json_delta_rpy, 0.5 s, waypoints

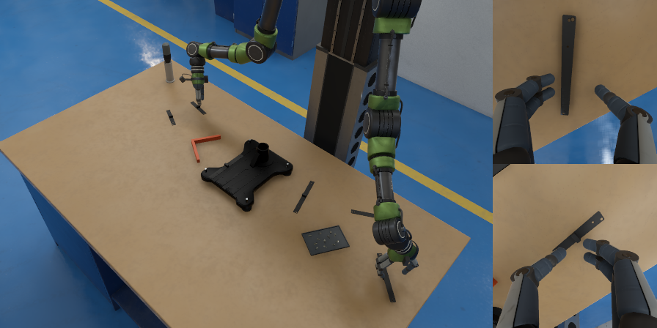R 219 -545 50, 0 1 -100, -70 -71 0, 25, tips 0 -22 145, 12 20 147, -12 20 147. L 391 596 49, 0 0 -100, -71 70 0, 60, tips 0 39 145, 12 -38 146, -12 -38 146. Base. Camera 1302 764 1330, -52 -48 -71, -69 72 2

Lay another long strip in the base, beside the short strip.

{"right": {"position": {"x": -0.1, "y": -2.8, "z": -6.0}, "grip": 0.07, "thumb": {"thumb_x": 0.0, "thumb_y": 11.5, "thumb_z": -4.1}, "index": {"index_x": 0.0, "index_y": -9.4, "index_z": -3.1}, "middle": {"middle_x": 0.0, "middle_y": -8.8, "middle_z": -3.1}}, "left": {"position": {"x": -0.1, "y": 0.3, "z": -0.3}, "grip": 0.48, "thumb": {"thumb_x": 0.0, "thumb_y": 0.3, "thumb_z": 0.0}, "index": {"index_x": 0.0, "index_y": -0.2, "index_z": -0.2}, "middle": {"middle_x": 0.0, "middle_y": -0.2, "middle_z": -0.2}}, "base": {"forward": 0.3, "left": 0.4, "turn_left": 0.0}}
